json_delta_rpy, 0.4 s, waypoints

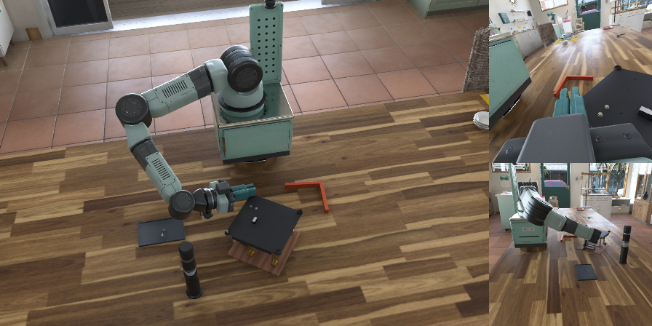R 308 -62 138, -21 96 -15, 98 22 0, 6. Camera 1272 -223 1213, -71 11 -70, 18 98 -3

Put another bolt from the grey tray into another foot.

{"arm": {"position": {"x": 0.0, "y": 0.0, "z": -2.0}, "rotation": {"roll": -0.9, "pitch": -0.4, "yaw": 0.0}, "grip": 0.00}}
